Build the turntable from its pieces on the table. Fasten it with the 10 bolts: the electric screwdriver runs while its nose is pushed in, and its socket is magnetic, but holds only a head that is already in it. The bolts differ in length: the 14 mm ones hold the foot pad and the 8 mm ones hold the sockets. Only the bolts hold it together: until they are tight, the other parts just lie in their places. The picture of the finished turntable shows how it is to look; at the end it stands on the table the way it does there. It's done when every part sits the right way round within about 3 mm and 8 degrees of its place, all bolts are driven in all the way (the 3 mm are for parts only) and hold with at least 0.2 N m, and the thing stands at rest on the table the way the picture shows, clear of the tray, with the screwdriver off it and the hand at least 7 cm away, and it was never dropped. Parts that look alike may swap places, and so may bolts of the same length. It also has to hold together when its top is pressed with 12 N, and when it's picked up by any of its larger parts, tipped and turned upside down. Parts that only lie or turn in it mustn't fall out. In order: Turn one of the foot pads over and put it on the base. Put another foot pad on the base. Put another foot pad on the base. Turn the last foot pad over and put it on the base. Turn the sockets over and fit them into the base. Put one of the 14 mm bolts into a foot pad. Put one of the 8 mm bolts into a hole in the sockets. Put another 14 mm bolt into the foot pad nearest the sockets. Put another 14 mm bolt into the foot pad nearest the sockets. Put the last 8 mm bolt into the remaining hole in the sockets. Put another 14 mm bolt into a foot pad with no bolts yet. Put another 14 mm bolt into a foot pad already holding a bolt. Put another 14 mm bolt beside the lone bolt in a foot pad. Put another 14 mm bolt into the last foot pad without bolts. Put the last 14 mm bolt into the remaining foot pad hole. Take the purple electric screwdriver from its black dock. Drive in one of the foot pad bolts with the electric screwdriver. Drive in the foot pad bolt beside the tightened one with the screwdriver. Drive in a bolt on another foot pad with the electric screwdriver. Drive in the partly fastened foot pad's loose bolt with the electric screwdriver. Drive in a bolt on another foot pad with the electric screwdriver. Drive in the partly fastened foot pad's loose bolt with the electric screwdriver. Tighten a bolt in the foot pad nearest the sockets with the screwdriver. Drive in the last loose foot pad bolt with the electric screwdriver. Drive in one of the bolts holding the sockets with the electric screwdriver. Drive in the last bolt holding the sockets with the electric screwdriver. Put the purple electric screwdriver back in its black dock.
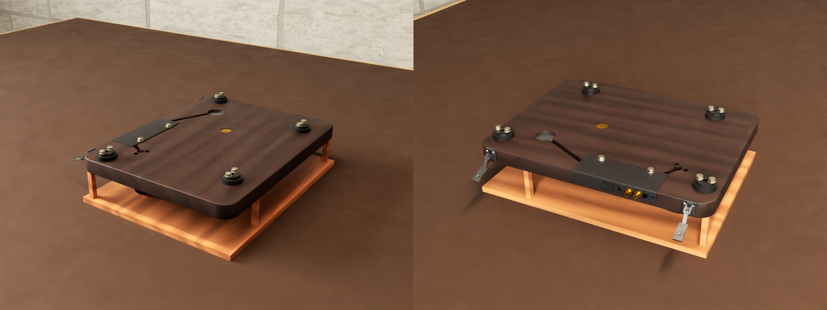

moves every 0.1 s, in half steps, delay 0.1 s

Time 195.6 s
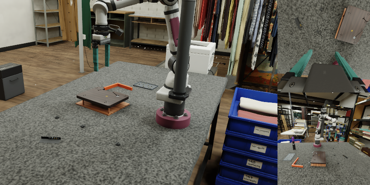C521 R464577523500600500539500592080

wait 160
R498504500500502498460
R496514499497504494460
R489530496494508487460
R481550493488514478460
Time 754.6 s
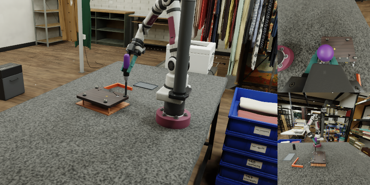C521 R487596579465582455421500562033

hold
R500506498
hold
R500506500
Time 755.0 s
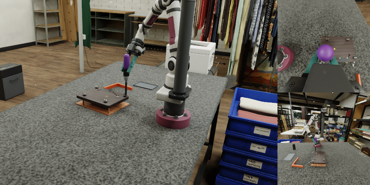C521 R487596579465582455421500562033

R500506500
hold
hold
R500506500
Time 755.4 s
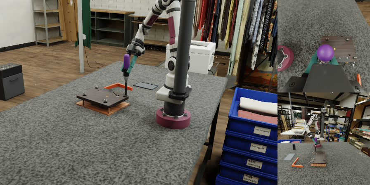C521 R487596579465582455421500562033

hold
R500508498
hold
hold
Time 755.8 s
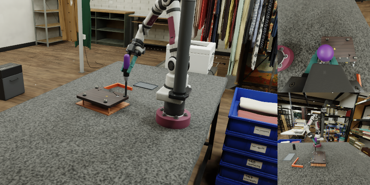C521 R487596579465582455421500562033

hold
hold
hold
R500506500
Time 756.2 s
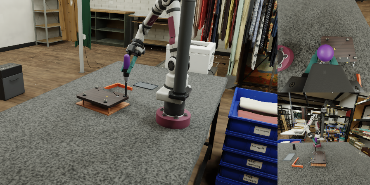C521 R487596579465582455421500562033

hold
hold
hold
hold
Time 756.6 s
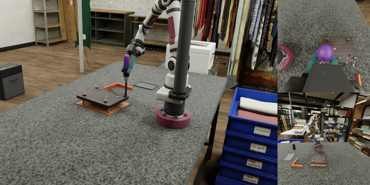C521 R487597579465582455421500561033

hold
hold
hold
hold
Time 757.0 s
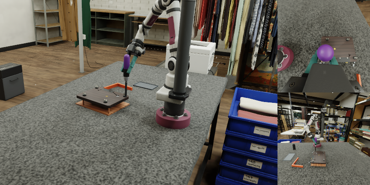C521 R487597579465582455421500562033

hold
hold
R500504500500498500500
R500500500500496500500
R500496498500494500500
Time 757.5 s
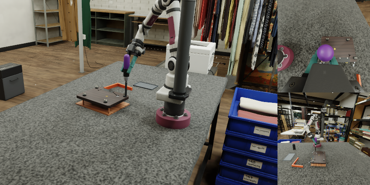C521 R487596579465582454420500561033

R500492498
R500488498
R500484500
R500484500
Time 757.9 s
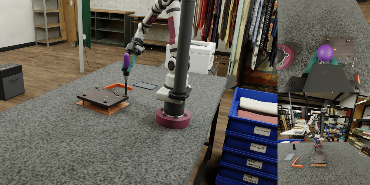C521 R487594579466582454419500559033

R500490500
R500496500500498500500
hold
R500498502
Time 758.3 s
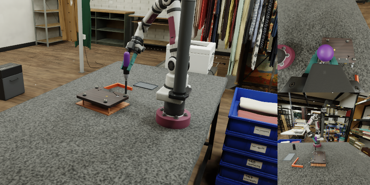C521 R487593579467582454419500558033

hold
R500498500
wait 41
R496498503
R491498506
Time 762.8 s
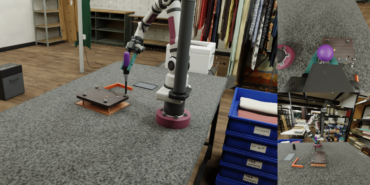C521 R487593579467582454419500559033

R489500506
R491500506
R493498505
hold
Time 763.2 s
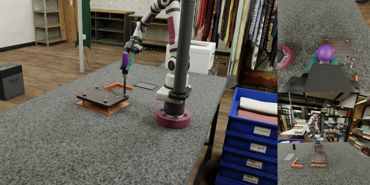C521 R485593580467582454419500558033

R498500502
R500502502
R500504500
R500504500
